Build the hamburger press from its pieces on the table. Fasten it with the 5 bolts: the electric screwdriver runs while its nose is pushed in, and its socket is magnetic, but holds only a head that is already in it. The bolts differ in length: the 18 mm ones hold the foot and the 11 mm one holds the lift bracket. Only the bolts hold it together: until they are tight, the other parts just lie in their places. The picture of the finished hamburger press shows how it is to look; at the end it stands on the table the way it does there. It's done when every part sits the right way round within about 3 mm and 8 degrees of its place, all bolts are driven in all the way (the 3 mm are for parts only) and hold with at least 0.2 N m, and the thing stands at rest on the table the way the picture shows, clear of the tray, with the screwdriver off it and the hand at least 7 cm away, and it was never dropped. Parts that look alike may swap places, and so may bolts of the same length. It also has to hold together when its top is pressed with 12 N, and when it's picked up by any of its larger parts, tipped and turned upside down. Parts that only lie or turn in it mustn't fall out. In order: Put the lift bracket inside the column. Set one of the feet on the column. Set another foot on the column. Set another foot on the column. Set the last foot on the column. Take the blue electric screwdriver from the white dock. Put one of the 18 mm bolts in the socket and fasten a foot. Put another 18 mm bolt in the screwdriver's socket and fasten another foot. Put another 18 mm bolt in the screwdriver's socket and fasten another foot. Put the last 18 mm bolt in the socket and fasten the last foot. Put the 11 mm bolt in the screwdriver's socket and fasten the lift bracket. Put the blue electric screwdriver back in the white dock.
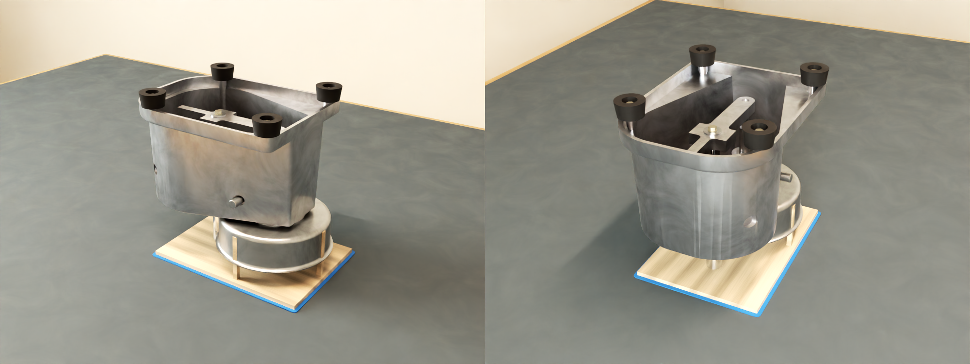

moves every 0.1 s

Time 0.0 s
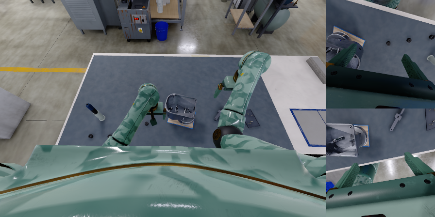C562 R584636342500600500600500499110e556603279 L488656322500600500400500502110e453611260 E501562

hold
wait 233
Le495500503
Le481499512
L500499500e468496522
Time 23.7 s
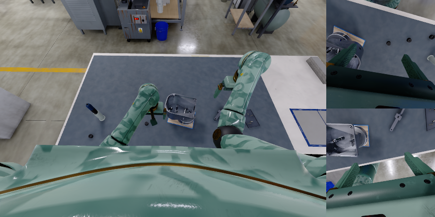C562 R584636342500600500600500499110e555603280 L489656322500600501400500502110e449611262 E501562

Le463492528
Le464488531
Le466484532
R500499499 Le469480534
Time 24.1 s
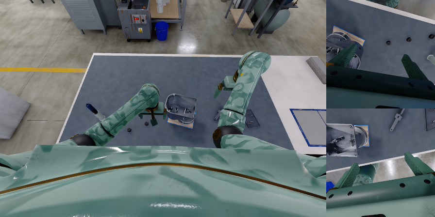C562 R584636342500600500600500499110e556603279 L489656322499600501400499502110e434606275 E501562

Le473477535
Le477474534
Le482471533
Le486469533
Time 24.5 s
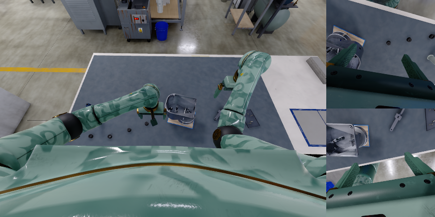C562 R584636342501600500600499499110e556603279 L489656322499600501400499502110e425595289 E501562

Le490468532
Le494466530
L500499499e499465529
Le502466526
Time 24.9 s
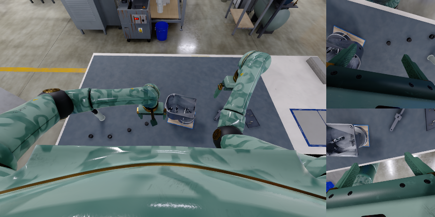C562 R584636342500600500600500499110e556603279 L489656322500600501400500502110e422581302 E501562

Le503477516
L499499500
hold
hold
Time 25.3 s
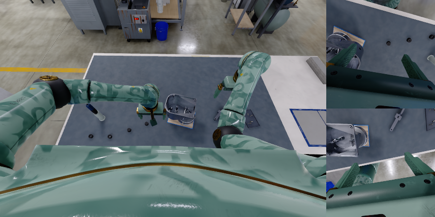C562 R584636342500600500600500499110e555603279 L488656322500600501400500502110e423576306 E501562

hold
hold
R501500500
R503501499500499498500
R507502498499497496500
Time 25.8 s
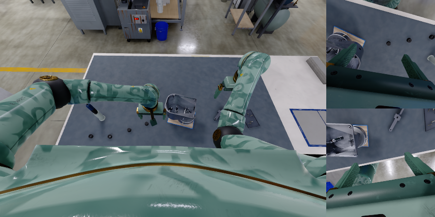C562 R585637342502600500600498500110e556603279 L488656322500600500400500502110e423576306 E501562

R512503496498495493500
R517504496498493490500
R521504496498491488500
R524504496497489486500
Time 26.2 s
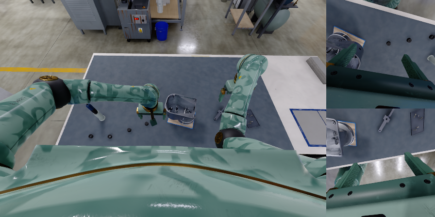C562 R593639340518598498598482512110e558604277 L488656322500600500400500502110e422576306 E501562

R528503496496487483500e503505494
R531501498496485481500
R533499500495483479500e506505491 L500500500
R534497502494481477500
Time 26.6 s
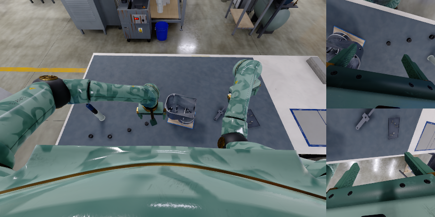C562 R607639340547588498583457537110e560606274 L489656322500600500400500502110e423576307 E501562

R534494505494478475500e508505488
R532491510493476474500e507506487
R528488515492474473500e509506486
R522486519491471471500e510506484
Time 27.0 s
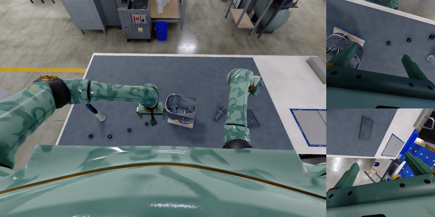C562 R620635345575564513541438567110e564608269 L489656322500600500400500502110e423576306 E501562

R515485524491469471500e511506482
R505487528490467471500e512506482
R495490531489465470500e512505481
R482494533489463470500e513505480
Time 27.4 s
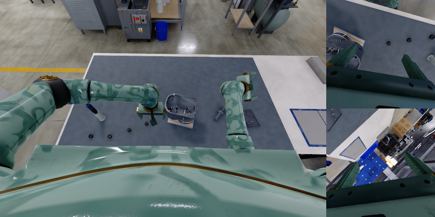C562 R621630358582533546476447581110e569611262 L489656322500600500400500502110e423576307 E501562

R470500533488460471500e514504480
R458504532488459471500e514503481
R447503533489457470500e515500487
R439496536490456468500e517498495
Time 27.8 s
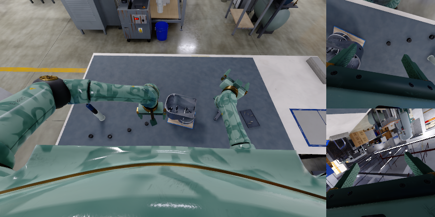C562 R601631373551514585416485553110e574612255 L489656322500600500400500502110e423576307 E501562

R434486538493456464500e518496505
R431480537496456461500e519493514
R431481530497457460500e520490519
R434487520498459458500
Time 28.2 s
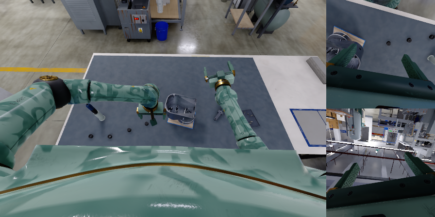C562 R571623387495506600410542493110e582609260 L489656322500600500400500502110e423576306 E501562

R439497509499460457500e520488521
R448507499499461458500e514489519
R460517490498462458500e516487518
R472522484498463459500e518485518
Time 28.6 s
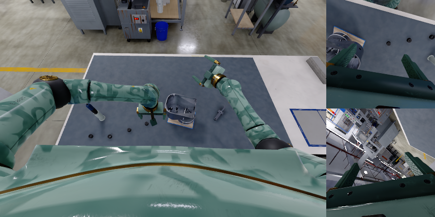C562 R552627387454523586459581457110e590604269 L489656322500600500400500502110e423576307 E501562

R486528479497465460500e517484517
R499530476496466461500e516484516
R511530474495468463500
R521529474494470465500e514485514
